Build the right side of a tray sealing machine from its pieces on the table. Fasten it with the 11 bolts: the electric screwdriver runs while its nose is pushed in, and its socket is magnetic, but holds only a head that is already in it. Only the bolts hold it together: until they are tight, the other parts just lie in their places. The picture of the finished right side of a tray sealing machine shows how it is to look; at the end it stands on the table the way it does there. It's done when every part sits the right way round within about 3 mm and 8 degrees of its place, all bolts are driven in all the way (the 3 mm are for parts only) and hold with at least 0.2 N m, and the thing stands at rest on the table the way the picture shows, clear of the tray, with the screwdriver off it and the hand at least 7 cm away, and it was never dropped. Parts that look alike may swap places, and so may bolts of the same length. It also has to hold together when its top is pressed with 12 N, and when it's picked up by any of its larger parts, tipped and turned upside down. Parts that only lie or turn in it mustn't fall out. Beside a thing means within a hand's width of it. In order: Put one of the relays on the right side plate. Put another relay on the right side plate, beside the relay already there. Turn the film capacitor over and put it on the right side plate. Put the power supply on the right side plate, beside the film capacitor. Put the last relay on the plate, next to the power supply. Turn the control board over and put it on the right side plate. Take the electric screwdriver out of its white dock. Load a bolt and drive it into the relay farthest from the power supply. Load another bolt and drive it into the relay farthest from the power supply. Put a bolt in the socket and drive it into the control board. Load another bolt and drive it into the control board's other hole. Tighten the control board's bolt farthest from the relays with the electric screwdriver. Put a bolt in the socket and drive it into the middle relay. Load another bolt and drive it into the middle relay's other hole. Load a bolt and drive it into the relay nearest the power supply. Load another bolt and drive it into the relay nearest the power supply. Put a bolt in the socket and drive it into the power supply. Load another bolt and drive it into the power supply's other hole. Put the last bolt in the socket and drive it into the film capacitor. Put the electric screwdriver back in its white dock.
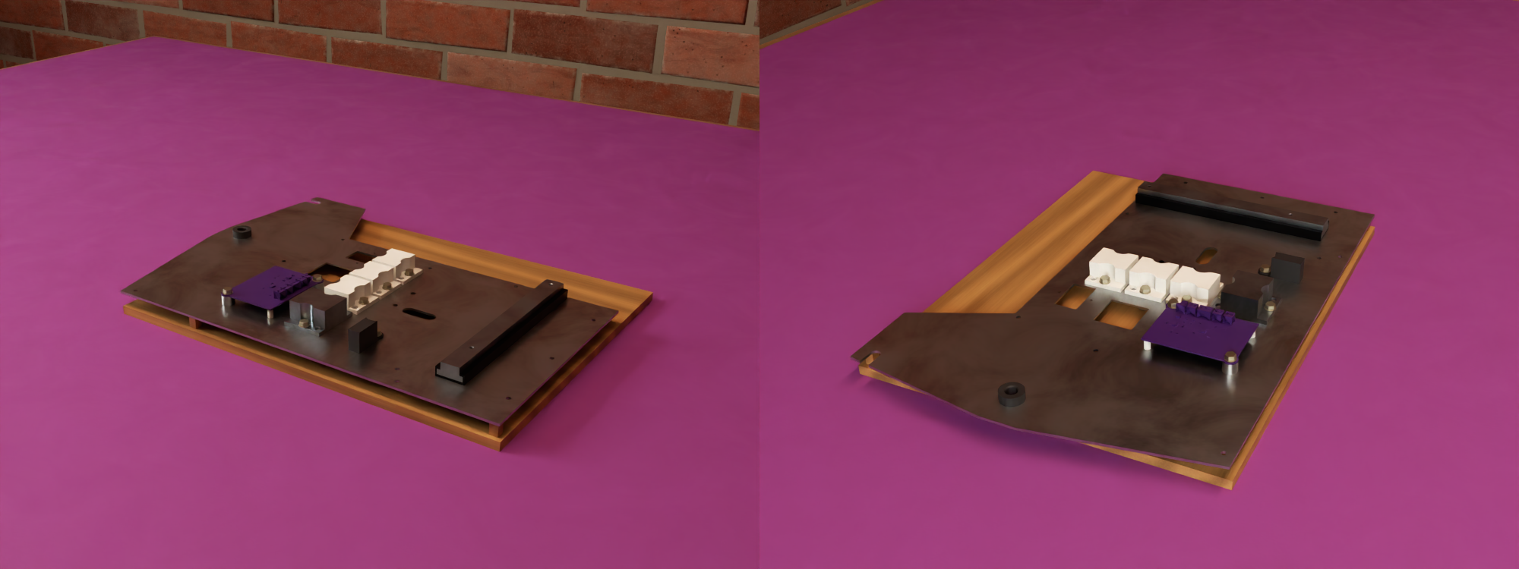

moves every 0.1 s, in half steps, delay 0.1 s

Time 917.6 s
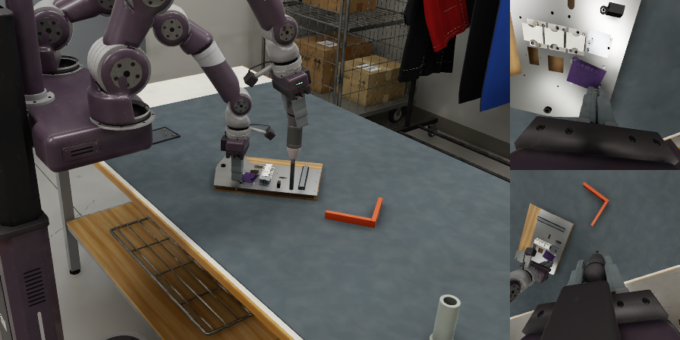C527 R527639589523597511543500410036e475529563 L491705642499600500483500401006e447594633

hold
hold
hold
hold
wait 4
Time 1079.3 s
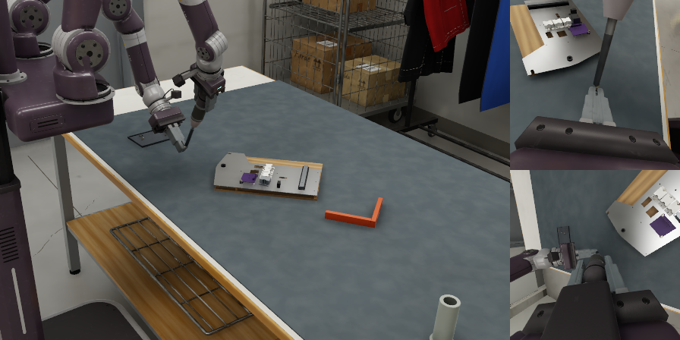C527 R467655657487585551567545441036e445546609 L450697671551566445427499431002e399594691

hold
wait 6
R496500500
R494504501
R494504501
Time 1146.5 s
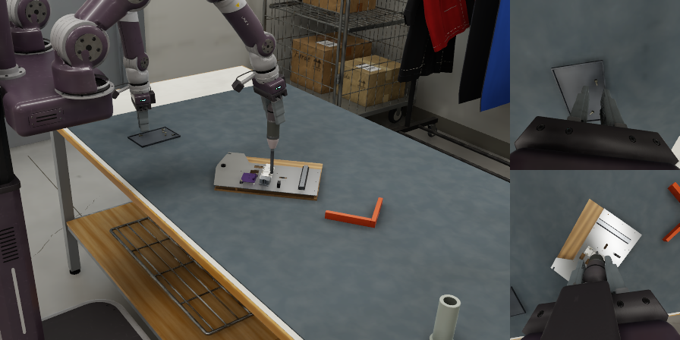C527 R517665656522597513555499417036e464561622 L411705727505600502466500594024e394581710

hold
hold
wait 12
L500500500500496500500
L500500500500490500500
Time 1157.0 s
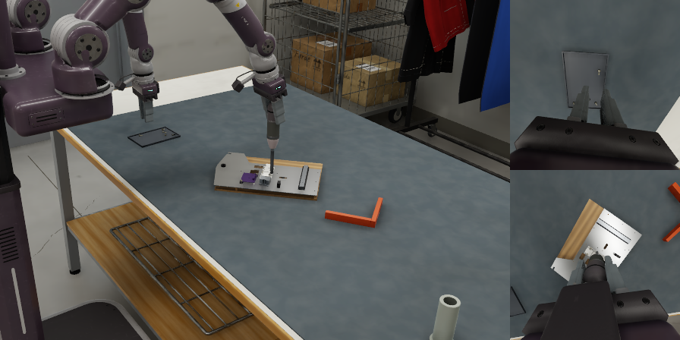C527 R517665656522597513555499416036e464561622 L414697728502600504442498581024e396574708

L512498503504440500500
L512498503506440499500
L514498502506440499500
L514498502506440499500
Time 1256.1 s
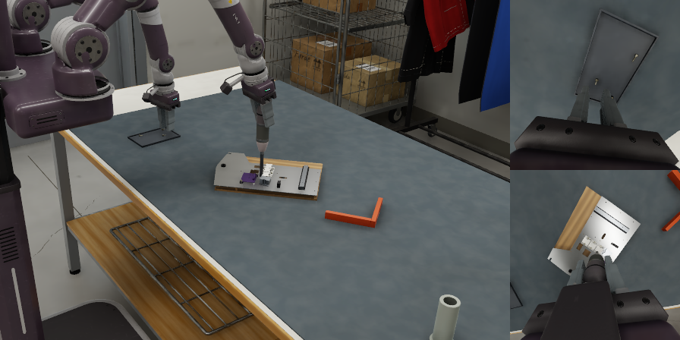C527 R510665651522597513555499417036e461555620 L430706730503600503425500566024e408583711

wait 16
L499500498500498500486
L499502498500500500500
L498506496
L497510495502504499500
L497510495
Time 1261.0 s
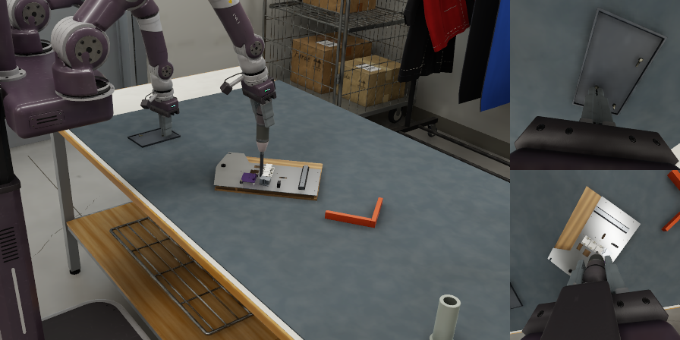C527 R510665651522597513555499417036e461555620 L429711729503600503427500568002e409588711

hold
hold
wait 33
L500498500
R498498496 L500484500
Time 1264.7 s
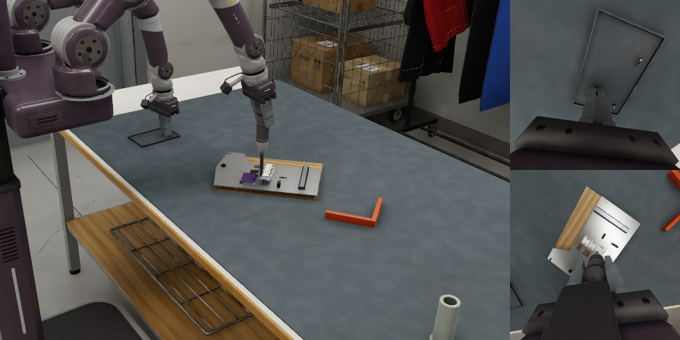C527 R510665651522597513555499417036e461555620 L429711729503600503427500568002e409588711

R498486496 L499466498
R498478496 L498444496500498500500
R498468496 L498430492497494499500
R494452496501500502500 L506446471488478492500
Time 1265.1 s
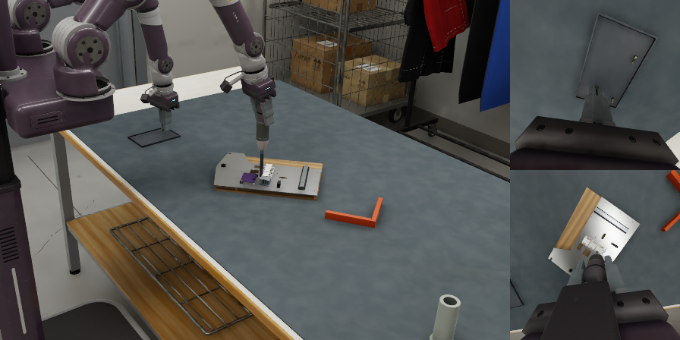C527 R510664651522597513555499417036e460553619 L429704729503600504426500568002e408581711

R485444496503498503500 L515474447478460486500
R462452500510492508500 L521492435473452484500
R435470501518486516500 L522496433468450484500
R419480502523484520500 L525496434467450485500
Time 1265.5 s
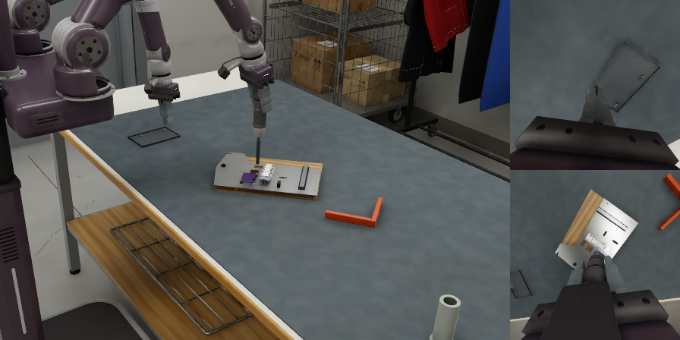C527 R506654650518597517557504418036e456546615 L432697719511599493412513546002e407574708

R416480499525482521500 L525496436464450488500
R416480499527482521500 L523496435463450491500
R414482500528482518500 L521498435461450492500
R418484504525484517500 L521496435460452494500
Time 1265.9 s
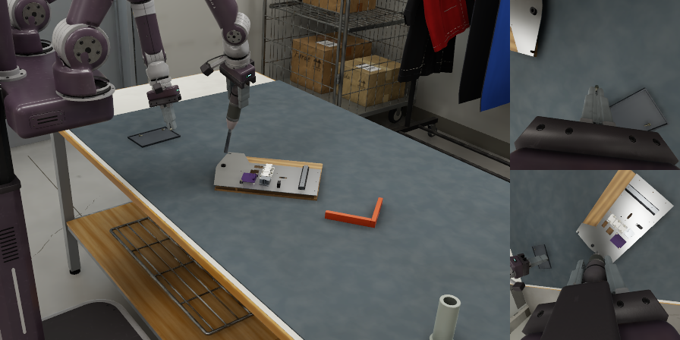C527 R488650650500593536565527429036e451541609 L438696705525594475404527505002e406576707

R427488509522488514500 L521494435459454497500
R442500518515492509500 L521494435455454499500
R456510525507496506500 L522496437453456499500
R469512523 L522496437454460501500
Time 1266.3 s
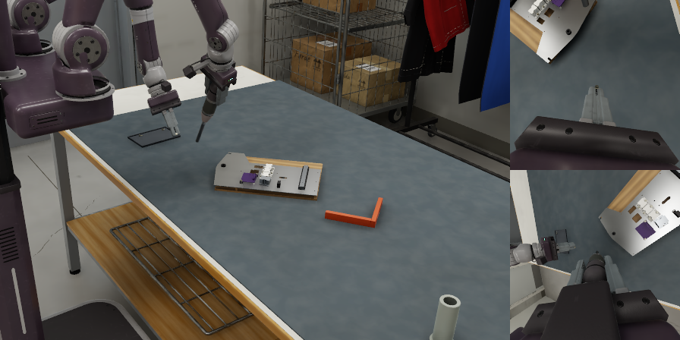C527 R472649654488586550567544441036e447541607 L443695690540581458412522458002e408581705

R478510519501498502500 L520494438455464503500
R486506508 L516500440462470504500
L515508442473478504500
L511514453483488501500
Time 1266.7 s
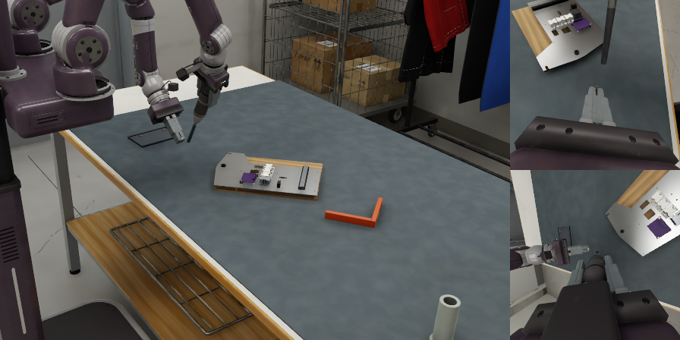C527 R468651657486586550568545442036e447542609 L448695677549569447425503434002e411588702

L509512467
L503508483
L499502494
hold
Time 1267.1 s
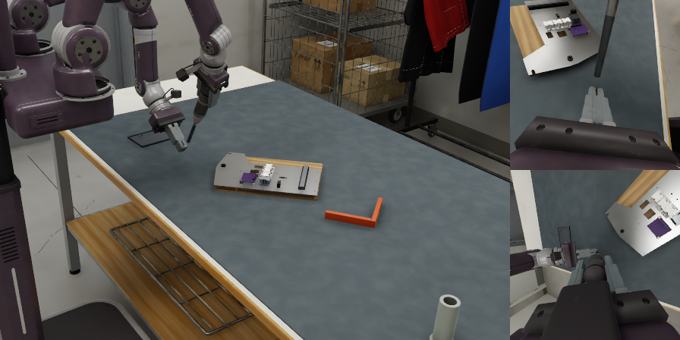C527 R469651657486586550568545442036e447542609 L450697672551566445427500432002e412591699

hold
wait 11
R496498500
R489502501
R487508500
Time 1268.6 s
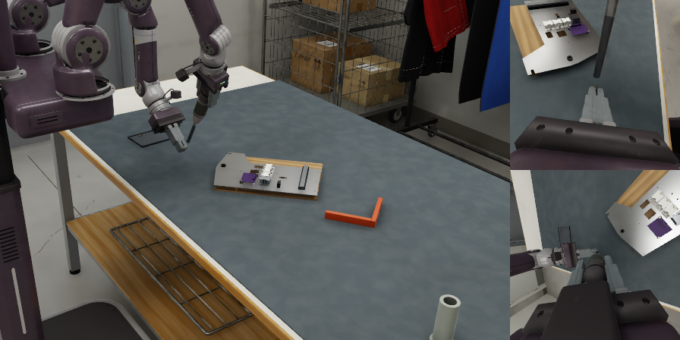C527 R468652657486586550568545442036e447543609 L450698671551566445427500432002e412591699

R487510501
R490508502
R492506502
R496502500503500501500
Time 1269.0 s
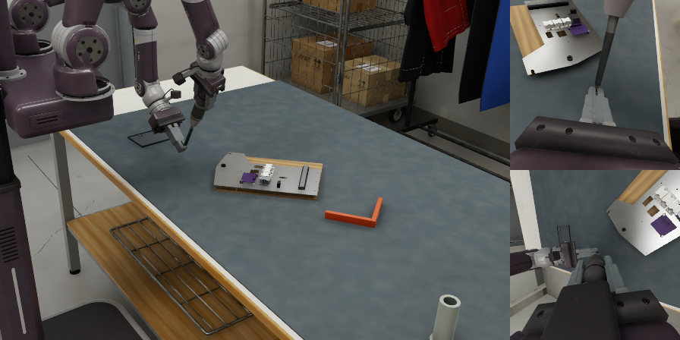C527 R466655658486586550568545442036e446545610 L450698671551566445427500431002e412591699

R497500499
hold
R497498499
R497496499500500500500
R497496499
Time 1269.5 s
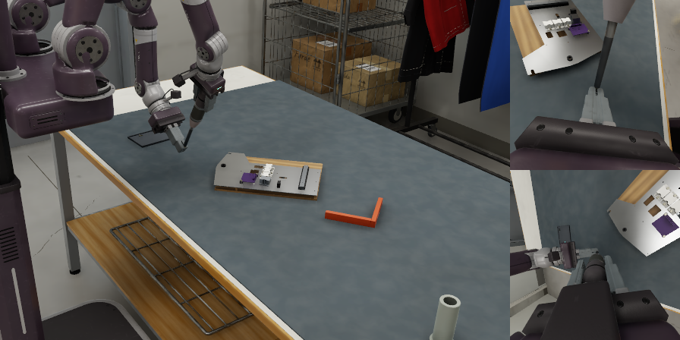C527 R466655658486585551567546442036e447545610 L450698671551566445427500432002e412591699

L497496499
hold
hold
hold
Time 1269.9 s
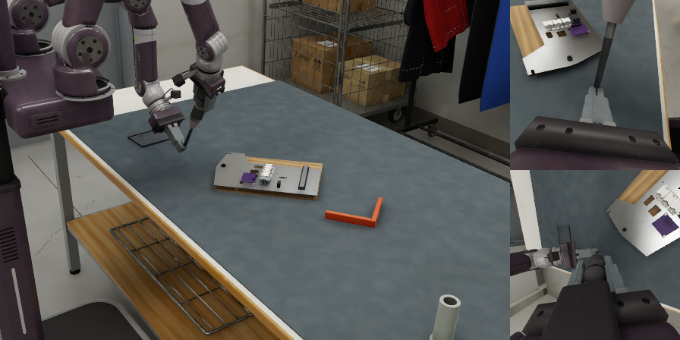C527 R466655658486585550567546442036e447545610 L449697671551566445427500432002e412590699

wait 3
R497498499
R497500499
R497502499
R496504502
R495506503
R495506503
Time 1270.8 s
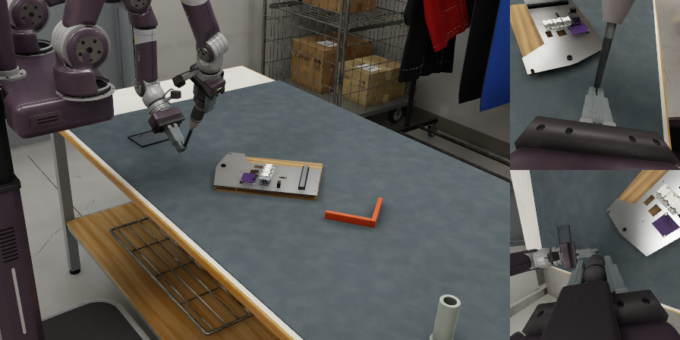C527 R466656658486585551567546442036e447546610 L449698672551567446427500431002e412591699

R495504503
hold
hold
hold
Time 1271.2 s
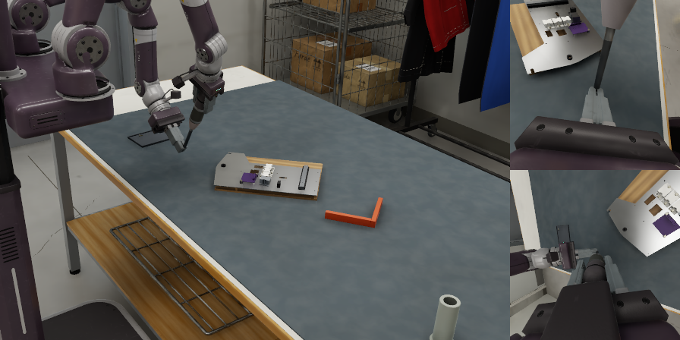C527 R466657658486585550568545442036e447546611 L449698672551567446427499431001e412591699

hold
R498496501
R499494498
hold
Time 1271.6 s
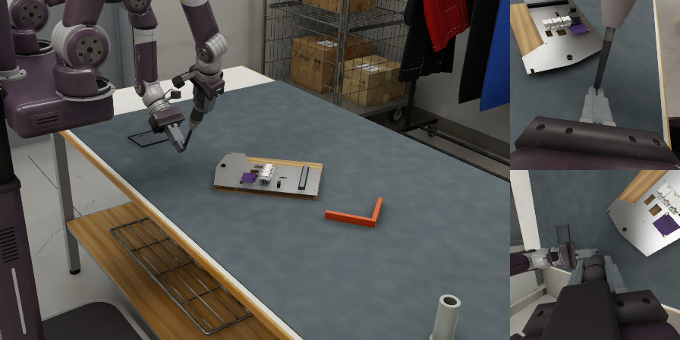C527 R466656658486586550568545442036e447546611 L449698672551567446427499431002e412591699

hold
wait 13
R496500502
R495502503
R495504504
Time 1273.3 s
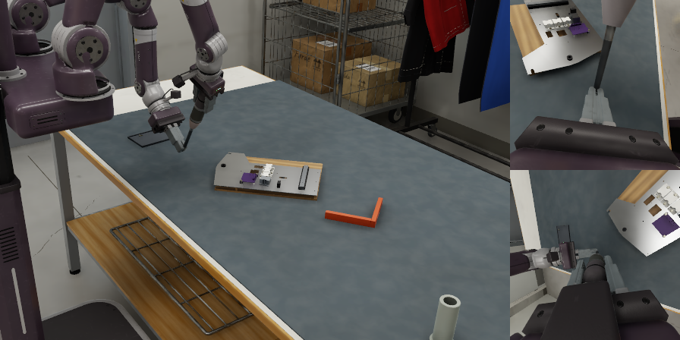C527 R466656658486585550567545442036e447546611 L449698672551567445427499431002e412591699

R497504503
hold
R495502503
hold
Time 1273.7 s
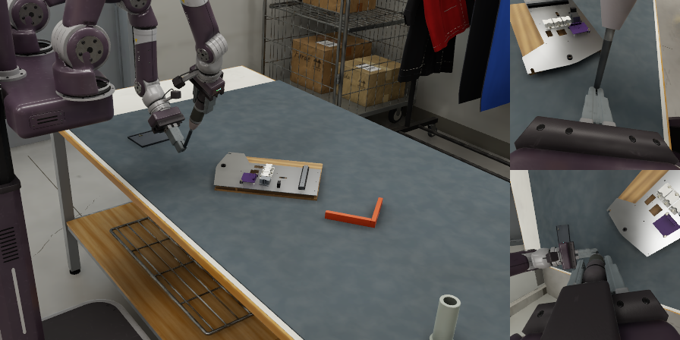C527 R466657659486585550568545442036e447546611 L449698672551567446427499431001e412591699

R496500500
R497498499
R499496498
R499494498
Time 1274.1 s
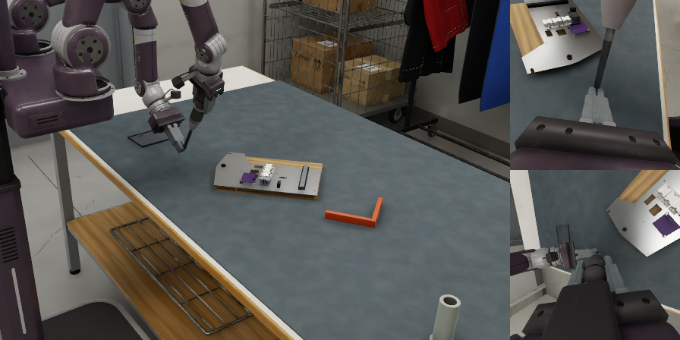C527 R466657658486586550568545442036e447546611 L449698672551567446427499431001e412591699

hold
hold
hold
hold
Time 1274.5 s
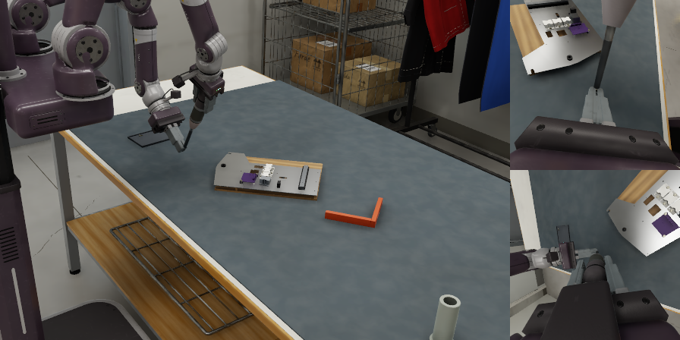C527 R466656658486585550567545442036e447546611 L449698672551567445427499431001e412591699

hold
hold
hold
hold
